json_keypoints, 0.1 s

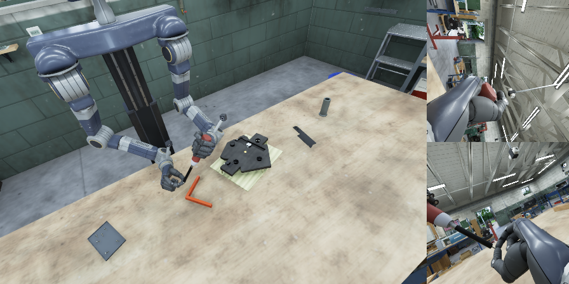R 425 -7 155, 87 45 -19, 48 -75 45, 0, tips 18 39 105, 19 51 107, 7 45 63, -10 43 56, -22 42 51. L 438 65 375, 2 -75 66, -100 0 2, 0, tips 36 -63 102, 20 -35 72, 6 -34 71, -9 -30 66, -22 -30 63. Base. Camera 941 -76 829, -67 30 -68, 50 86 -12
{"right": {"points": [320.1, -61.3, 177.4, 420.2, 0.1, 150.7, 429.8, -14.9, 159.6], "thumb": [17.8, 38.5, 105.4], "index": [19.3, 51.0, 107.2], "middle": [6.5, 44.7, 62.8], "ring": [-9.9, 42.8, 55.9], "little": [-21.8, 42.2, 51.1]}, "left": {"points": [436.0, 155.2, 296.0, 427.9, 65.3, 375.6, 447.9, 65.3, 375.2], "thumb": [36.0, -63.0, 102.4], "index": [19.6, -34.6, 72.0], "middle": [5.9, -33.5, 70.9], "ring": [-8.9, -30.4, 65.5], "little": [-21.6, -29.6, 63.1]}, "base": [0.0, 0.0, 0.000]}

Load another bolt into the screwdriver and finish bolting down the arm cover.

{"right": {"points": [320.3, -61.8, 175.9, 420.4, -0.2, 149.2, 430.1, -15.5, 158.3], "thumb": [17.8, 36.5, 105.4], "index": [19.3, 53.1, 107.2], "middle": [6.5, 44.5, 63.5], "ring": [-10.0, 43.1, 55.7], "little": [-21.5, 42.1, 51.1]}, "left": {"points": [436.6, 155.5, 298.1, 428.0, 65.4, 377.5, 448.5, 65.5, 377.2], "thumb": [34.2, -65.4, 101.3], "index": [21.5, -43.5, 57.0], "middle": [6.3, -45.7, 58.2], "ring": [-10.9, -43.4, 52.6], "little": [-21.5, -39.5, 48.2]}, "base": [-0.1, 0.0, 0.000]}
